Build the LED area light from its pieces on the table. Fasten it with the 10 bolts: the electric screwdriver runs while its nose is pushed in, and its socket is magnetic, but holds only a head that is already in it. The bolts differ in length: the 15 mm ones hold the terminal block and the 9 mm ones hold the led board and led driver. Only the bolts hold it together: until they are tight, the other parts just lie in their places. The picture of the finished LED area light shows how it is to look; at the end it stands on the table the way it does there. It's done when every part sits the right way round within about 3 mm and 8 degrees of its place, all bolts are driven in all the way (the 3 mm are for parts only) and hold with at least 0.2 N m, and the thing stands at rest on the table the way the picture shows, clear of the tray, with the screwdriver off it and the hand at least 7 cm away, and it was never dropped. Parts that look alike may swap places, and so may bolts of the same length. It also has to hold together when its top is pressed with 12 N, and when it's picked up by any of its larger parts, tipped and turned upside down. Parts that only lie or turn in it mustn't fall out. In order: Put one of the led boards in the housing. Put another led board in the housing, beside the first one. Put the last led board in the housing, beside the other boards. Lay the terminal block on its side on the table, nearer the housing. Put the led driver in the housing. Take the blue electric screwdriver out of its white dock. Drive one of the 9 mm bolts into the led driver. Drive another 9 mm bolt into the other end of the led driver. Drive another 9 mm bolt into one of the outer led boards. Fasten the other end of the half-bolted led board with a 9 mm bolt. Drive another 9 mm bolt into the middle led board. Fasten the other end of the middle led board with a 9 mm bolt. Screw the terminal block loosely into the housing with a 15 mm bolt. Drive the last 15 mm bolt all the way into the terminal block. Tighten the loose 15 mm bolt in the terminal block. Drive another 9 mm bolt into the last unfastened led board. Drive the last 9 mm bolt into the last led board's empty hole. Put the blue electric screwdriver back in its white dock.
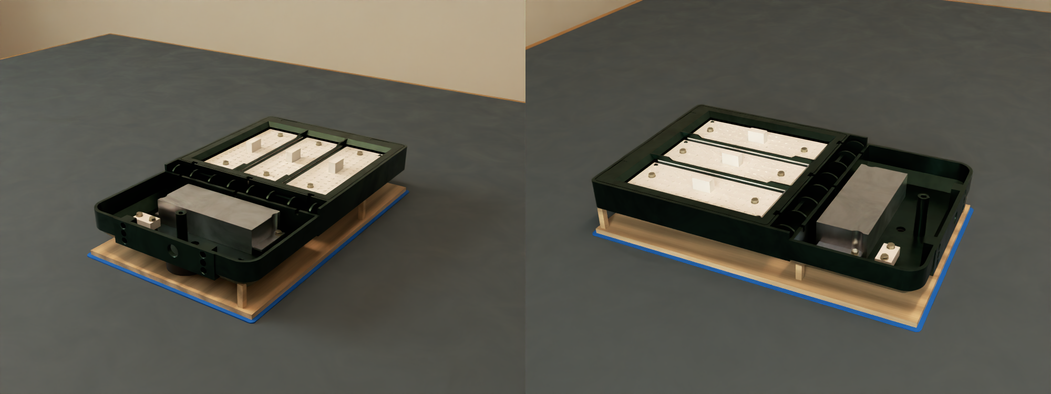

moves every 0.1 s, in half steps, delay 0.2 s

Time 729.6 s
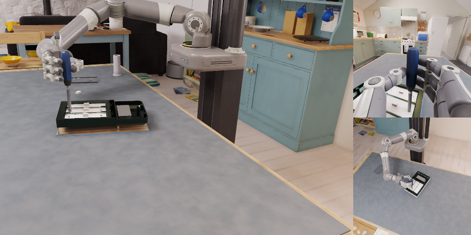C522 R406573527551500414414500449021t500476675i530520678m500520678r470520678e429525655

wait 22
Rm500487495
hold
hold
Rt500520493
hold
hold
Rm500488496
hold
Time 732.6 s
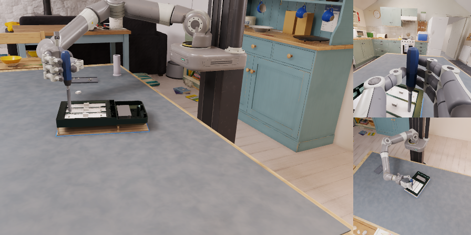C522 R406573527551500414414500449021t500476676i530520678m500520678r470520678e429525655

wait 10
Rt500519493
R502498499
hold
hold
hold
hold
hold
hold
hold
R500504500
R500510500
R500516500
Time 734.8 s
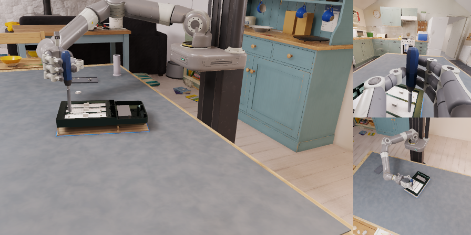C522 R406573527551500414414500449021t500476676i530520678m500520678r470520678e429525655

R500516500
Rt500518493
R500512500t500516495i500487495m500486495
R498514501
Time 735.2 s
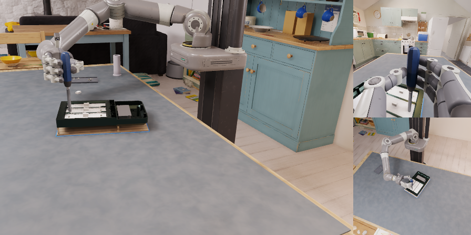C522 R407574527551500414414500449021t500477675i530522679m500521679r470521678e429526654

Rt500518494
Rt500519493i500489496m500488496
R500514500
Rt500518493i500490497r500491497
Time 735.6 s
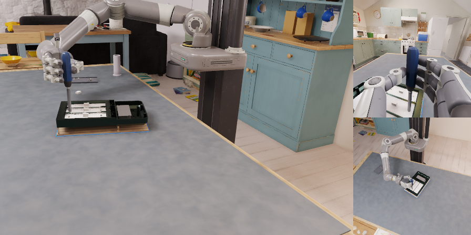C522 R406574527551500414414500449021t500475676i530520678m500520678r470520677e429526654

Rm500489496
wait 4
R500510500
R502500499
R502490499
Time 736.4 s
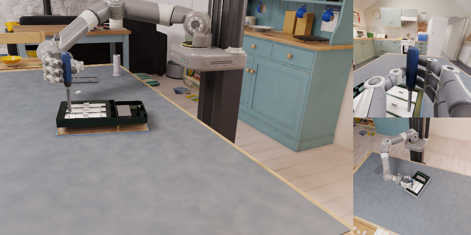C522 R406574527551500414414500449021t500475676i530520678m500520678r470520677e429526654

R501478502501500502500
R501470502
R502464501
R502478499
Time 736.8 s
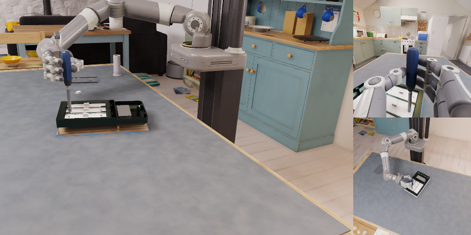C522 R406571527551501414414499449021t500475676i530520678m500520678r470520678e429522655

R500490500t500518494
hold
R500498500
hold
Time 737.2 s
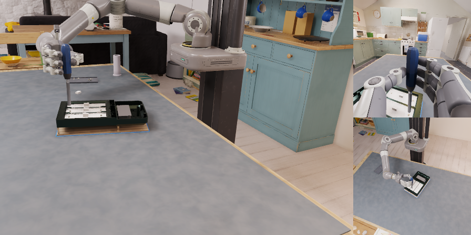C522 R407567527551501414414499449021t500475676i530520678m500520678r470520678e430520656

Rr500492497
Rt500517494i500491497
hold
hold
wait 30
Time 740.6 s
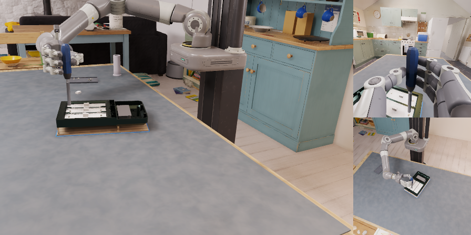C522 R406567527551501414414499449021t500475676i530520678m500520678r470520677e430520655

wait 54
Rr500493497
hold
hold
Rt500518493r500493498
Ri500490496
hold
hold
Ri500491497r500492498
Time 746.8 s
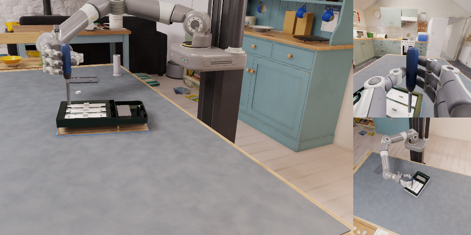C522 R406567527551501414414499449021t500475676i530520678m500520678r470520677e430520655

hold
Rr500492497
hold
hold
hold
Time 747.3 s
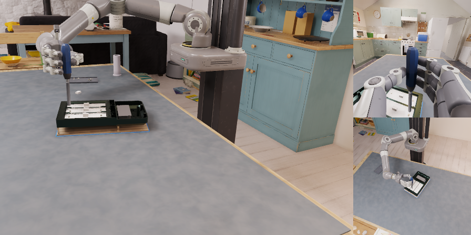C522 R406567527551501414414499449021t500475676i530520678m500520678r470520677e430520655

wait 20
Rr500492498
Rt500519493
hold
hold
Rt500518493
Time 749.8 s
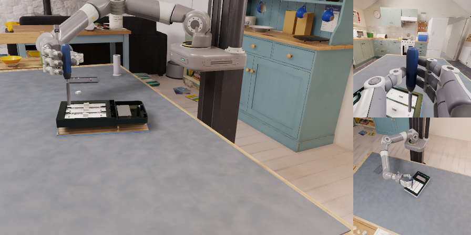C522 R406567527551501414414499449021t500475676i530520678m500520678r470520678e430520655

hold
Rt500519493m500488496
R501490502t500520492i500490497r500491497
R501482504502502499500t500521492
R504484505514506504500
R507490508526512511500m500487495
R509496510536518514500i500489496
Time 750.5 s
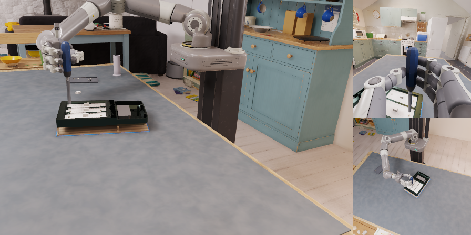C522 R407565528549505413413500451021t500476676i530520678m500520678r470520678e431515657

R507504510542520514500
R502510512544522514500
R496516514546524513500
R489524520545526509500
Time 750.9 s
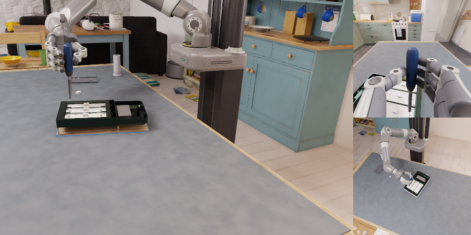C522 R407566530533536413406503466021t500476676i530520678m500520678r470520678e442491656

R482532524544528507500
R474536531544530506500
R465538538542532502500
R459540544542534500500
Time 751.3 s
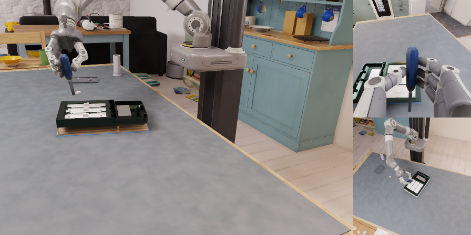C522 R403574537513565425401506488021t500476676i530520678m500520678r470520678e455473645

R451542551539534499500
R448540557536534495500
R446540564533536492500
R444540571529536493500
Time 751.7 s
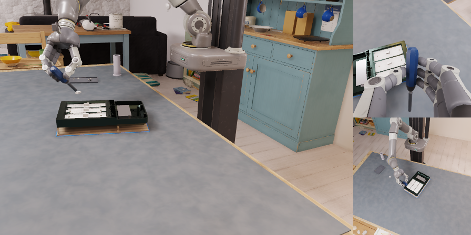C522 R393583549498583445402508516021t500476676i530520678m500520678r470520678e461468632

R444540578523534493500i500490497
R448532583517534495500
R453524585511534497500
R458514588506534498500
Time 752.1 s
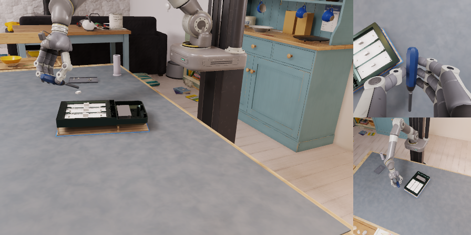C522 R381591566490592462410508543021t500476676i530520678m500520678r470520678e461471625

R461510591502534499500
R461508593500532500500
R464504595501532502500
R467504598502534499500
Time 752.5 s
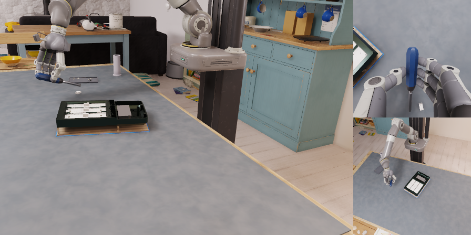C522 R372594585482593467424508565021t500476676i530520678m500520678r470520678e459471629

R469504597502534499500
R468504595500534500500
R470502593501534502500
R472502594502532501500
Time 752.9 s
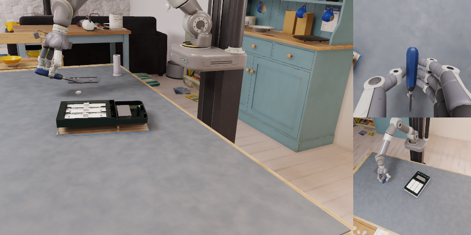C522 R365595607474593473444508582021t500476676i530520678m500520678r470520678e458470634

R477502595502534499500
R480506598500534500500r500490496
R485510601500534500500
R487510602502534499500
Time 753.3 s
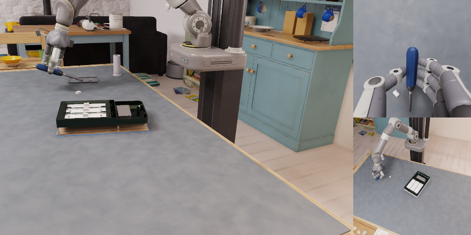C522 R359596628468593481467508594021t500476676i530520678m500520678r470520678e457471637

R487506600502534499500
R489504600501536502500
R491506601501536502500
R495506600500536500500
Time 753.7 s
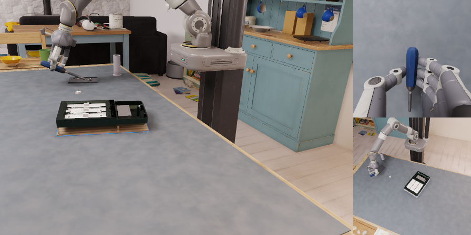C522 R356598650464593491494508600021t500476676i530520678m500520678r470520678e455473641

R498504597502536499500
R501502594502534499500
R504504589500534500500
R504506576500530500500
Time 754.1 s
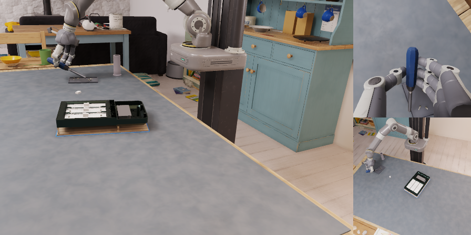C522 R355599672463593501521508598021t500476676i530520678m500520678r470520677e452476643

R503504560502522499500
R505506538502514499500
R504508522501508502500
R505510509501504502500
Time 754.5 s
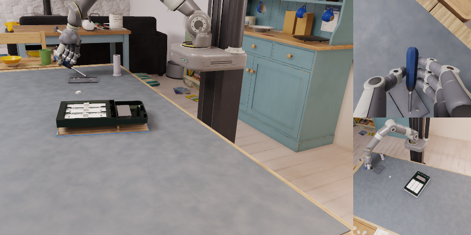C522 R356601685464593507538507592021t500476676i530520678m500520678r470520678e449479645

R502510501502502499500
R501512498
R501514498
R504508499
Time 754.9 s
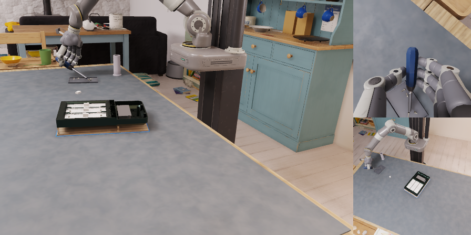C522 R356604686463593509540507591021t500476676i530520678m500520678r470520677e448480645

R502500499r500491497
hold
hold
hold
hold
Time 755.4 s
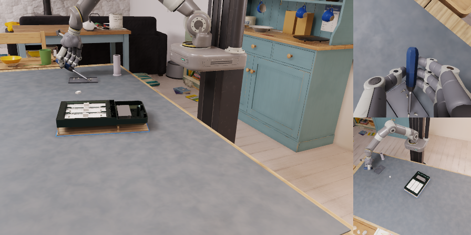C522 R357605686464593509540507591021t500476676i530520678m500520678r470520677e448481645

hold
hold
hold
Ri500489496
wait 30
R506500500500504500500
R515500500501506502500
R517498495501504502500
R519500492500502500500
R517500493500502500500
